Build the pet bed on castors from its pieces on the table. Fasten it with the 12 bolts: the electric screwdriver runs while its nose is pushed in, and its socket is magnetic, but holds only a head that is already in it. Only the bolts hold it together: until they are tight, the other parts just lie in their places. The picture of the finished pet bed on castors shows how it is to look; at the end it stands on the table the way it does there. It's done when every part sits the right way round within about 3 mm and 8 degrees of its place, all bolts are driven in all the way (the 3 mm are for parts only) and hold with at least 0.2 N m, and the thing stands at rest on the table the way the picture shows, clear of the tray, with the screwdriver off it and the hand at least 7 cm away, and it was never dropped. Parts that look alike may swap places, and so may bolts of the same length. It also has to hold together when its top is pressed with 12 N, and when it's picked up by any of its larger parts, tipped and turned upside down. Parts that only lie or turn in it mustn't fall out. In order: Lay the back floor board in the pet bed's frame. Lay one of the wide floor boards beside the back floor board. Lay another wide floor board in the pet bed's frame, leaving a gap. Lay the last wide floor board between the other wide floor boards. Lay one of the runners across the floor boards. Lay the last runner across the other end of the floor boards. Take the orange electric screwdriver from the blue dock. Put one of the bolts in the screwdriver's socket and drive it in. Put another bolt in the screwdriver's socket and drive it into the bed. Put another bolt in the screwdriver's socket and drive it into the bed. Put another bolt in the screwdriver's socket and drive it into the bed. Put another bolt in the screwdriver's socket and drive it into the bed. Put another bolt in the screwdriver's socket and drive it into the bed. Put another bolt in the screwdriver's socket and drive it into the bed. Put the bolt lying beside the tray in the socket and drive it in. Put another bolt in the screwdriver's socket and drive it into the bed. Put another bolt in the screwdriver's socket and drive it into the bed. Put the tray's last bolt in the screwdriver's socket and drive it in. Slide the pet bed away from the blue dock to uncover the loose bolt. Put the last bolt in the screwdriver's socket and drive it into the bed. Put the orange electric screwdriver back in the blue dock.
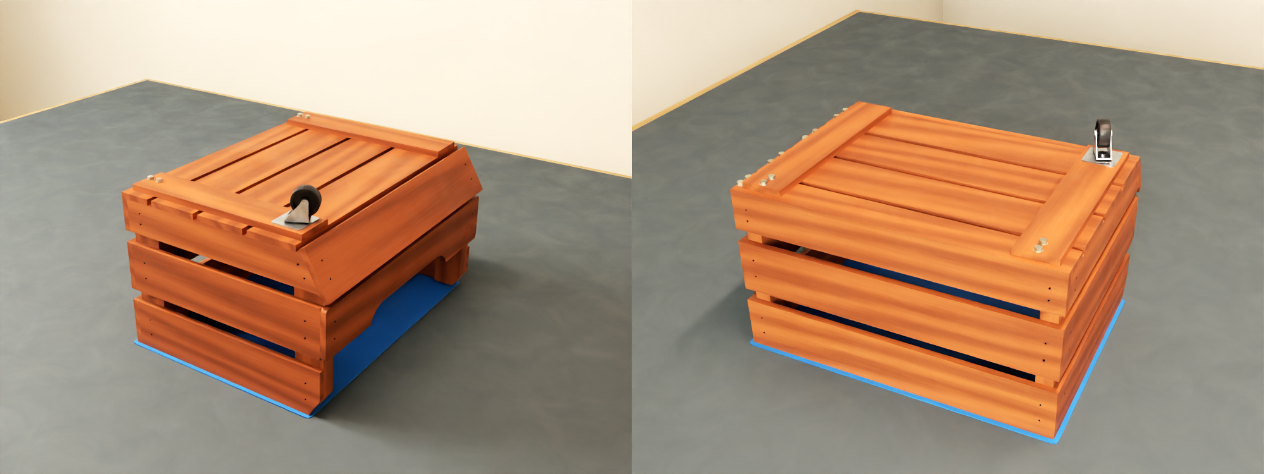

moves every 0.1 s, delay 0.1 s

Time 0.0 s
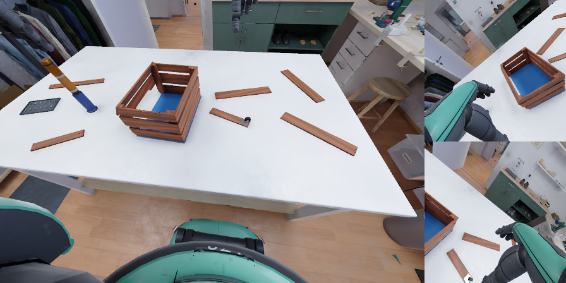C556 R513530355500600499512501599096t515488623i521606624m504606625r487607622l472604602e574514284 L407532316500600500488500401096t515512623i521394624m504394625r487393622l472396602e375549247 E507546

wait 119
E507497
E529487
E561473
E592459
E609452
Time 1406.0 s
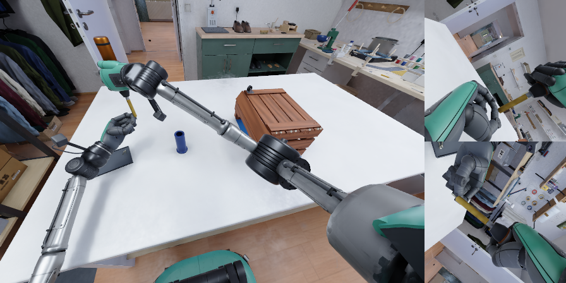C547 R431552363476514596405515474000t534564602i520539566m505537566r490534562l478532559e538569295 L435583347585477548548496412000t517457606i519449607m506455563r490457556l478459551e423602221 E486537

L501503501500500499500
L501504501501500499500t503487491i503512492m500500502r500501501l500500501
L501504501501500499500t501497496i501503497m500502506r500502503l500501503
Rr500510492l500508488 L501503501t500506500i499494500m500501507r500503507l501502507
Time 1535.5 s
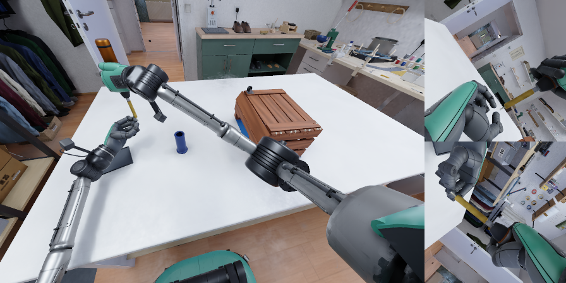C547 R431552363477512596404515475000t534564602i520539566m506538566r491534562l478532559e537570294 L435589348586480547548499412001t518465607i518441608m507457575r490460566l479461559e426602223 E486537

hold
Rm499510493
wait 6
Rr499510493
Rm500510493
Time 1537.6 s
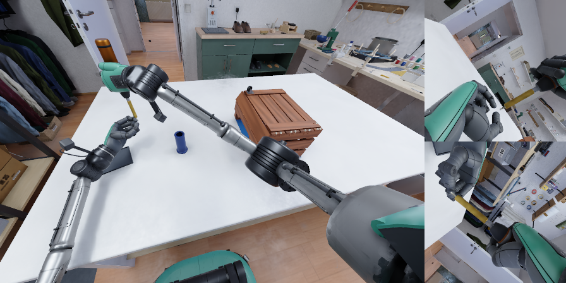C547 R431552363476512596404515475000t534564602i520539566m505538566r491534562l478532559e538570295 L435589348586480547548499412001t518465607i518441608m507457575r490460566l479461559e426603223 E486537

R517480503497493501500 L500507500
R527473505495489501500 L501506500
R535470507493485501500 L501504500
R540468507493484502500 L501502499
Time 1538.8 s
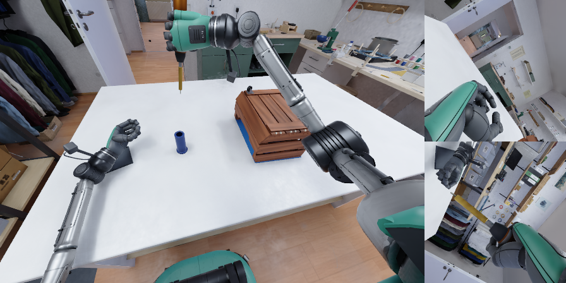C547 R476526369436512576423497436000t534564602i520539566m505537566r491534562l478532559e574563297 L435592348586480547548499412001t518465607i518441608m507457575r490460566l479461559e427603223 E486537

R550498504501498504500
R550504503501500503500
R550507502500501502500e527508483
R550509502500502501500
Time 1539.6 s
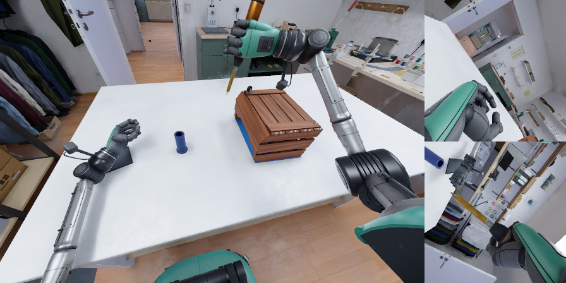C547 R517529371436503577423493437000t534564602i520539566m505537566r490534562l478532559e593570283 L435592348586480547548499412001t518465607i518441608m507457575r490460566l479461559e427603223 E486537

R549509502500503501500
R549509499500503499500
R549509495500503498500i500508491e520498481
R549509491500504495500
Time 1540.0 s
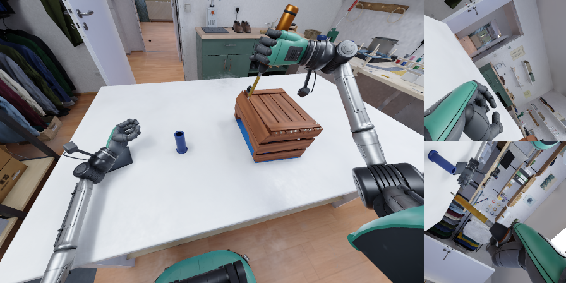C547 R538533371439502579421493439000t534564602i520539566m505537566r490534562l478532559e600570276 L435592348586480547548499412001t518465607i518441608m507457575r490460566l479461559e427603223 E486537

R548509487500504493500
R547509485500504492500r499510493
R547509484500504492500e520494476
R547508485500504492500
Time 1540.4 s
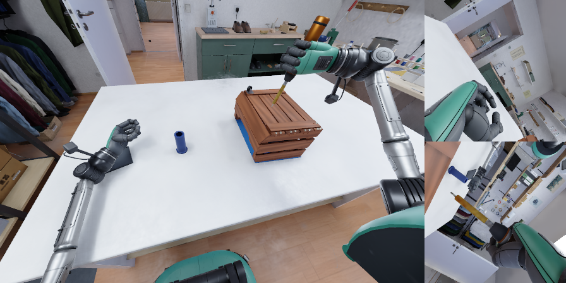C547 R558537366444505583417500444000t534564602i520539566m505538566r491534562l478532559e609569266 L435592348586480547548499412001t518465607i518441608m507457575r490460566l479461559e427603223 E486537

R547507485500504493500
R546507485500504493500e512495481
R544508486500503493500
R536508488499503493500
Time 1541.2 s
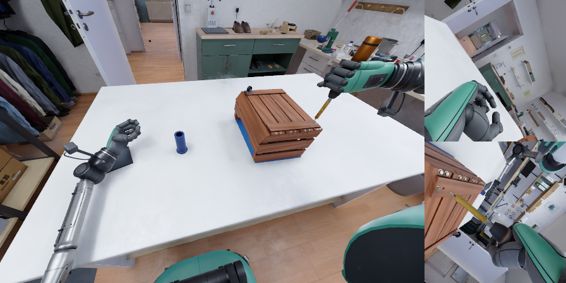C547 R587544357452511587414514450000t534564602i520539566m505538566r491534562l478532559e614569256 L435592348586480547548499412001t518465607i518441608m507457575r490460566l479461559e427603223 E486537

R500501499499501499500i501508491
hold
R500499500r499510492
hold
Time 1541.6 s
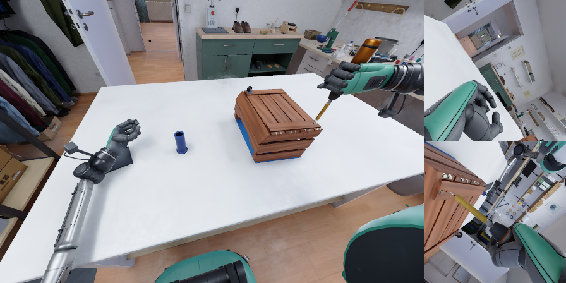C547 R587544357452511587414514451000t534564602i520539566m505538566r491534562l478532559e614569256 L435592348586480547548499412001t518465607i518441608m507457575r490460566l479461559e427603223 E486537

hold
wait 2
Le492499499
Le481495496
Le473492495
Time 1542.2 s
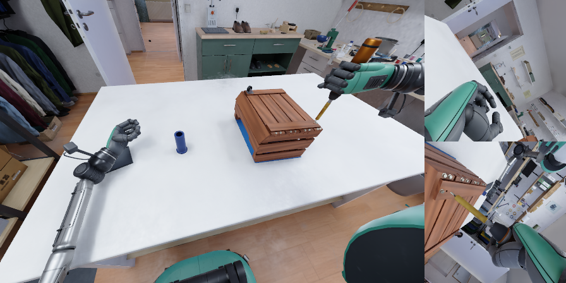C547 R587544357452512587414514451000t534564602i520539566m505538566r491534562l478532559e614569256 L435592348586480547548499412001t518465607i518441608m507457575r490460566l479461559e424602222 E486537

Le472490496
Le474490497
Le477489499
Le479489500
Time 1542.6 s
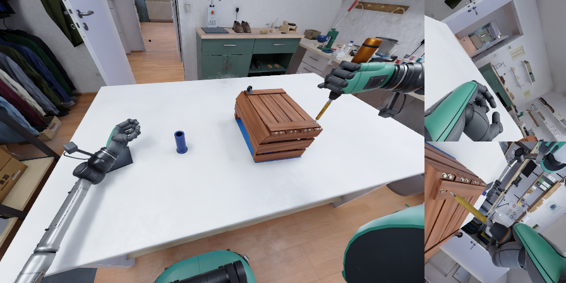C547 R587544357452512587414514451000t534564602i520539566m505538566r491534562l478532559e614569256 L435592348586480547548499412001t518465607i518441608m507457575r490460566l479461559e413598221 E486537

Le480488501
Le481488501
Le485490501
hold
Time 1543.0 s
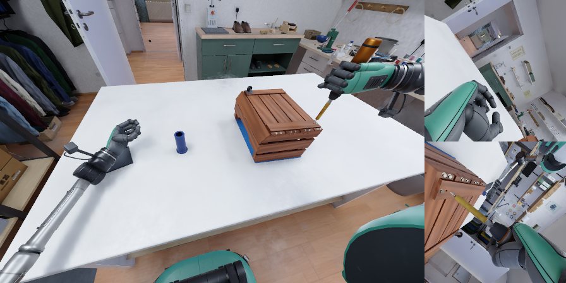C547 R587544357452511587414514451000t534564602i520539566m505538566r491534562l478532559e614569256 L435592348586480547548499412001t518465607i518441608m507457575r490460566l479461559e405593221 E486537

hold
hold
Rl499509489
hold
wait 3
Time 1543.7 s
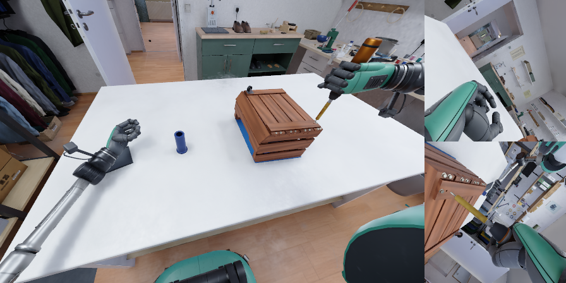C547 R587544357452512587414514451000t534564602i520539566m505538566r491534562l478532559e614569256 L435592348586480547548499412001t518465607i518441608m507457575r490460566l479461559e405593221 E486537

hold
hold
hold
hold
Rl500509488
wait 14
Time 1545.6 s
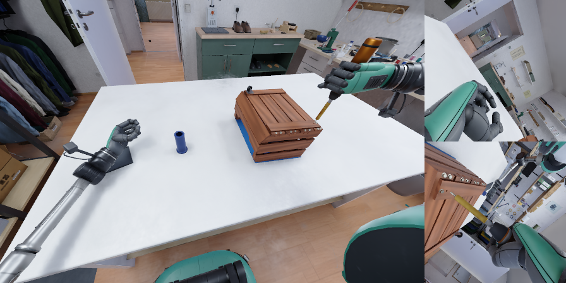C547 R587544357452512587414514451000t534564602i520539566m505538566r491534562l478532559e614569256 L435592348586480547548499412001t518465607i518441608m507457575r490460566l479461559e405593221 E486537

hold
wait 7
R500500500
R501501501
R501502501
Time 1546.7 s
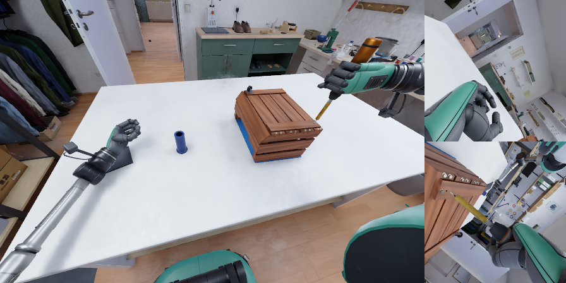C547 R587544357452512587414514451000t534564602i520539566m505538566r491534562l478532559e614569256 L435592348586480547548499412001t518465607i518441608m507457575r490460566l479461559e405593221 E486537

R501502500i500508490
R500503499
R500502499
R500501500
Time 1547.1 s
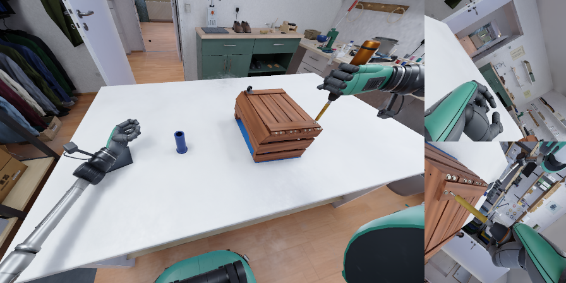C547 R587546357452512587414514451000t534564602i520539566m505538566r491534562l478532559e614569256 L435592348586480547548499412001t518465607i518441608m507457575r490460566l479461559e405593221 E486537

R500500500
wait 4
Rr498510493l499509488
hold
Rm500509492
R500499499
R500501499
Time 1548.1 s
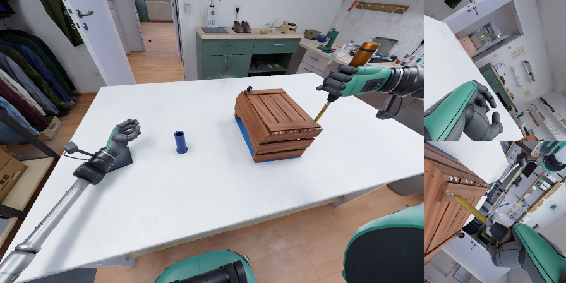C547 R587546358452512587414514451000t534564602i520539566m506537566r490534562l478532559e614569256 L435592348586480547548499412001t518465607i518441608m507457575r490460566l479461559e405593221 E486537

R500502499
R500502500r499510492
R500501500i501508491m500510493e502498499
R500501500
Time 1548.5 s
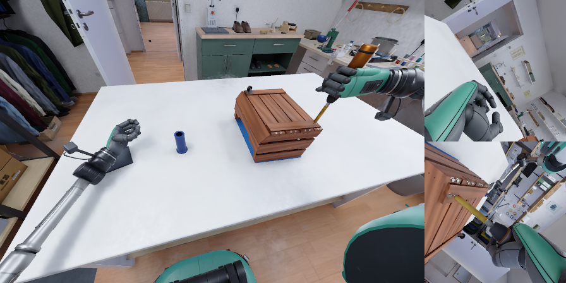C547 R587547358452511587414514451000t534564602i520539566m506537566r490534562l478532559e614570256 L435592348586480547548499412001t518465607i518441608m507457575r490460566l479461559e405593221 E486537

R499501500
R499501500
R499502501
hold
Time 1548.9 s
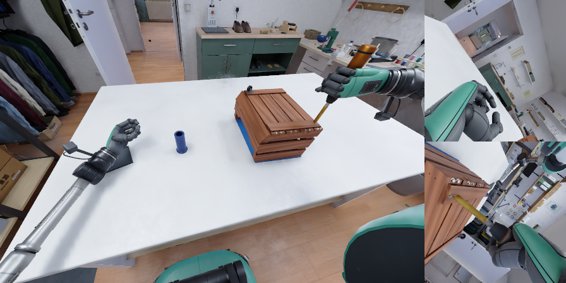C547 R587548358452512587414514451000t534564602i520539566m506537566r490534562l478532559e614569256 L435592348586480547548499412001t518465607i518441608m507457575r490460566l479461559e405593221 E486537

R500503501l500509488
hold
R500503500r499510493
R500503500
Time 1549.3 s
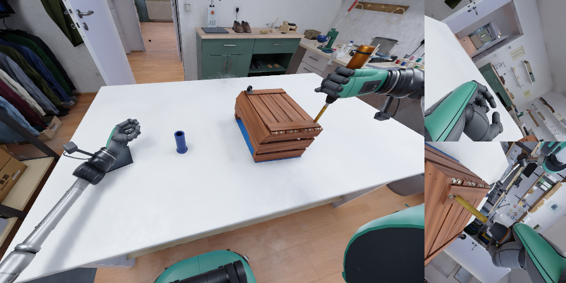C547 R587548358453513587414514451000t534564602i520539566m506537566r490534562l478532559e614569256 L435592348586480547548499412001t518465607i518441608m507457575r490460566l479461559e405593221 E486537

R500504501
hold
hold
L500500501
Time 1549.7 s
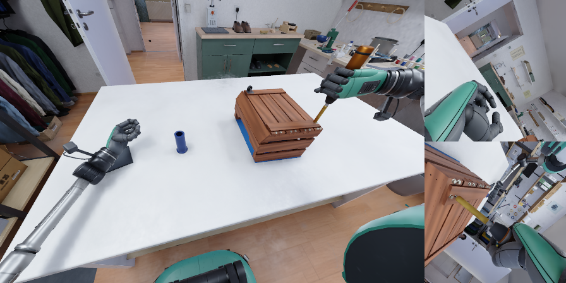C547 R587548358452513587414514451000t534564602i520539566m506537566r490534562l478532559e614569256 L435592348586480547548499412001t518465607i518441608m507457575r490460566l479461559e405593222 E486537

R501504500
hold
R500504500
R500504501m499510493
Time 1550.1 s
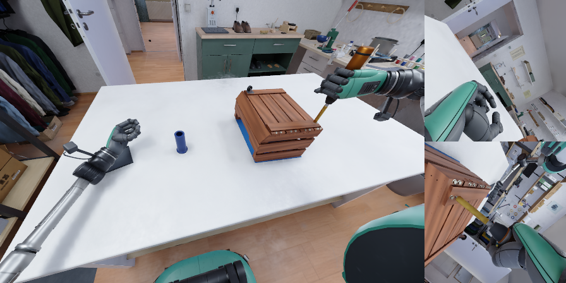C547 R587549358453513587414514451000t534564602i520539566m506537566r490534562l478532559e614569256 L435592348586480547548499412001t518465607i518441608m507457575r490460566l479461559e405593222 E486537

hold
R500504501
hold
R500505501
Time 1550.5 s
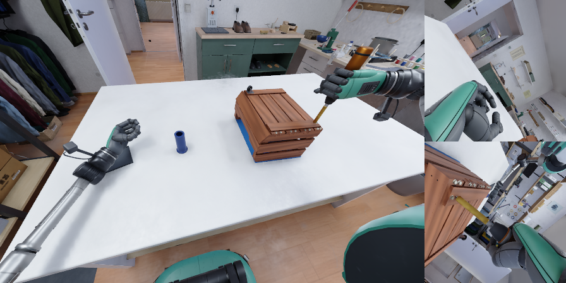C547 R587549358452513587414514451000t534564602i520539566m505538566r490534562l478532559e614569256 L435592348586480547548499412001t518465607i518441608m507457575r490460566l479461559e405593222 E486537

Rm500510493
Rr500510492
hold
R500505501
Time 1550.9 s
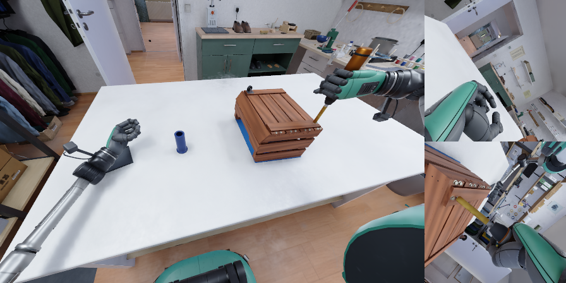C547 R587549358452513587414514451000t534564602i520539566m505538566r491534562l478532559e614569256 L435592348586480547548499412001t518465607i518441608m507457575r490460566l479461559e405593222 E486537

hold
Rr499510492
R500505501
hold
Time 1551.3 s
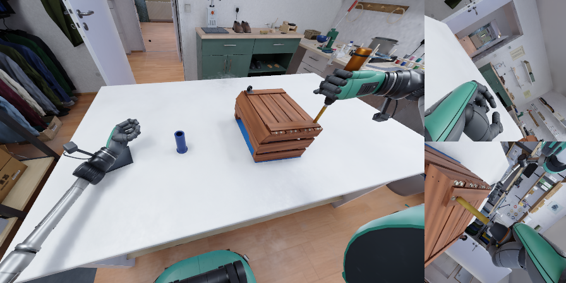C547 R587549358452513587414514451000t534564602i520539566m505538566r491534562l478532559e614570256 L435592348586480547548499412001t518465607i518441608m507457575r490460566l479461559e405593222 E486537

R500505501
R500506501
hold
Rl500509489
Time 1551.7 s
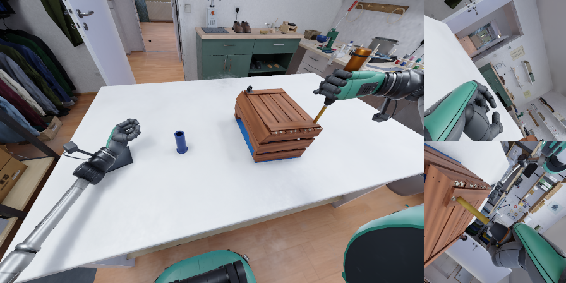C547 R587550358453513587414515451000t534564602i520539566m505538566r491534562l478532559e614570256 L435592349586480547548499412001t518465607i518441608m507457575r490460566l479461559e405593222 E486537

Rr498510493
Rm500510493
hold
hold
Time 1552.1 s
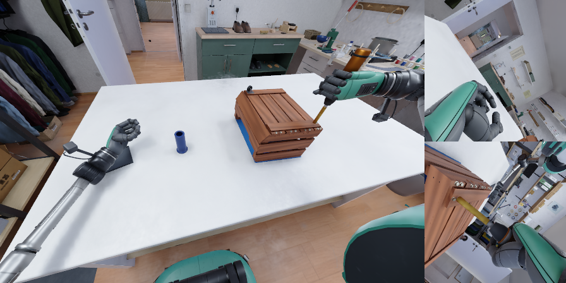C547 R587550358453514587414514451000t534564602i520539566m505538566r490534562l478532559e614570256 L435592348586480547548499412001t518465607i518441608m507457575r490460566l479461559e405593222 E486537

Rl501508489
hold
Rr499510492
Rl500508489
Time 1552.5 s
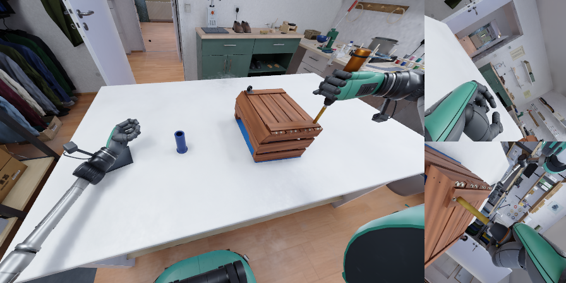C547 R587550358452513587414514451000t534564602i520539566m505538566r490534562l478532559e614570256 L435592348586480547548499412001t518465607i518441608m507457575r490460566l479461559e405593222 E486537

hold
hold
R500504501501500501500
hold
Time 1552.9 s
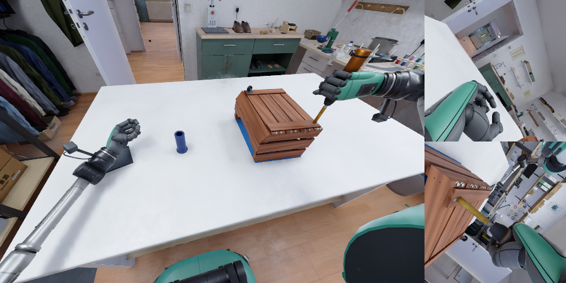C547 R587550358452513587414514450000t534564602i520539566m505538567r490534562l478532559e614570256 L435592348586480547548499412001t518465607i518441608m507457575r490460566l479461559e405593222 E486537

hold
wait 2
R501503501
R501502500
R501500500l500507488
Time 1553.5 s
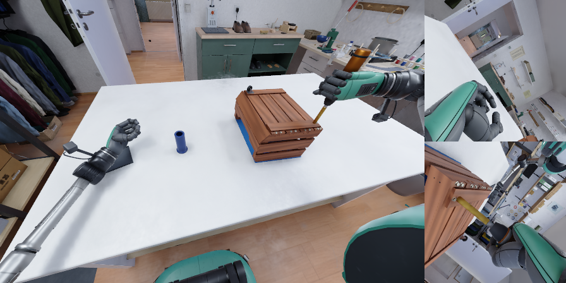C547 R587550358452513587414514451000t534564602i520539566m505538567r490534562l478532559e614570256 L435592348586480547548499412001t518465607i518441608m507457575r490460566l479461559e405593222 E486537

R501499500m500509492r500510492
R501497499
R501496499
R501495499
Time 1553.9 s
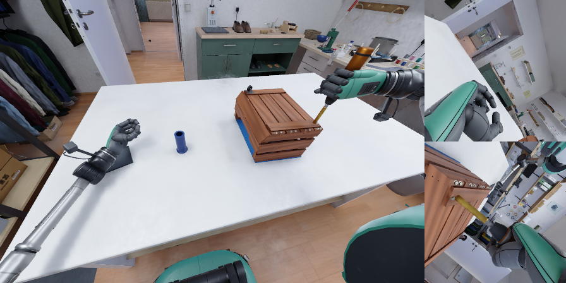C547 R587549358452513587414514451000t534564602i520539566m506537566r491534562l478532559e614570256 L435592348586480547548499412001t518465607i518441608m507457575r490460566l479461559e405593221 E486537

R501493499
R500489499
R499488499r498510492e504492501
R500490499
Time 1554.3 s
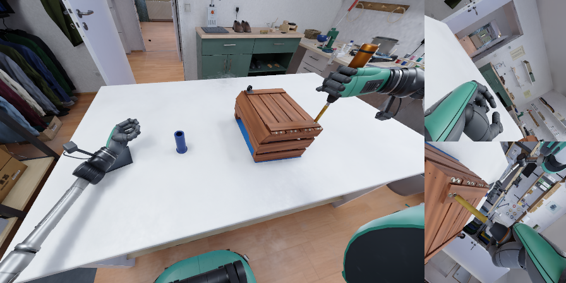C547 R587546358452512587414514451000t534564602i520539566m506537566r491534562l478532559e614569256 L435592348586480547548499412001t518465607i518441608m507457575r490460566l479461559e405593222 E486537

R500493500m500510493
R500495500l500508489
hold
hold
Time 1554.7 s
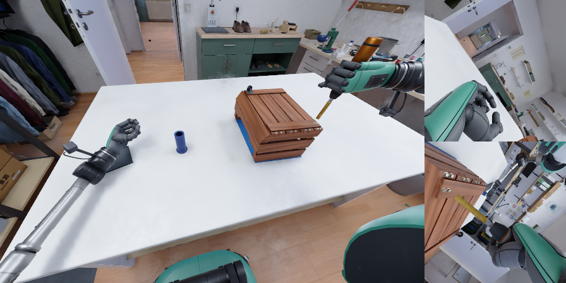C547 R587544358452512587414514451000t534564602i520539566m506538566r491534562l478532559e615567256 L435592348586480547548499412001t518465607i518441608m507457575r490460566l479461559e405593221 E486537

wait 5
Rm499510493 L498500499501501502500
L495502497501503505500
L490504495503507510500
L483506493504511515500e491490509
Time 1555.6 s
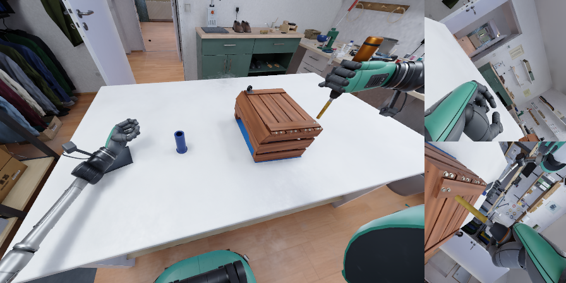C547 R587544358452512587414514451000t534564602i520539566m505538566r491534562l478532559e614567256 L434593348588484544545502411001t518465607i518441608m507457575r490460566l479461559e402591222 E486537

L479508492505514518500
Ri500507490 L478509491505515520500e495490516
L478509490506515521500t500501500
L479510490506516521500
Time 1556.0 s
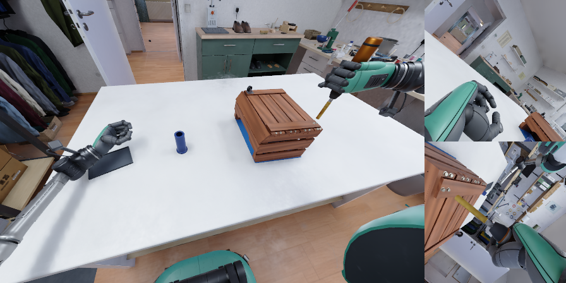C547 R587544358452512587414514451000t534564602i520539566m505538566r490534562l478532559e615567256 L426597344596506526524519405001t518465607i518441608m507457575r490460566l479461559e400587228 E486537

L478509490506516522500
L479509490505516521500
R500499499r499510493 L479509490505516521500i500499500
Rl501508489 L480509490506516522500
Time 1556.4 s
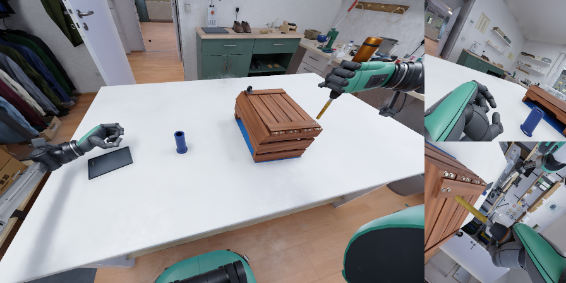C547 R587544358452512587414514451000t534564602i520539566m505538566r490534562l478532559e615567256 L417603339594534505495530405002t518466607i518441608m507457575r490460566l479461559e397578238 E486537

L480508490506516522500
L480508490506516521500
L480509490506516521500
Rm500510492 L482509490506516521500
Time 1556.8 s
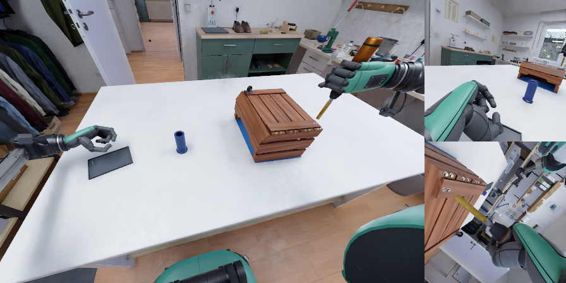C547 R587544358452512587414514451000t534564602i520539566m505538566r491534562l478532559e615568256 L408608334579561490464532412002t518466607i518440608m506456575r490460566l479461559e396569248 E486537

L482509489505516522500
Rl500508489 L482509489505516522500
L482509488506516521500t500501500i500499500
Rm500510493 L482510489506516521500
